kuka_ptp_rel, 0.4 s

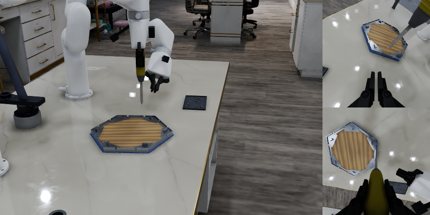R joints 73 25 -27 84 12 74 -149, 425 130 244, 0 0 -100, -24 97 0, 34. L joints -35 11 22 138 54 62 -115, 444 261 93, -1 -78 -62, -88 -28 37, 6. Camera 814 -1153 620, -22 89 -39, 97 23 -2

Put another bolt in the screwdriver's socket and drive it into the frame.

R: PTP_REL {A1 -1.90, A2 0.83, A3 1.82, A4 5.04, A5 0.34, A6 -6.30, A7 -6.45}
R: GRIP(0.3)
L: PTP_REL {A1 7.18, A2 2.13, A3 -1.95, A4 -7.33, A5 -8.01, A6 -5.41, A7 47.46}
L: GRIP(8.0)
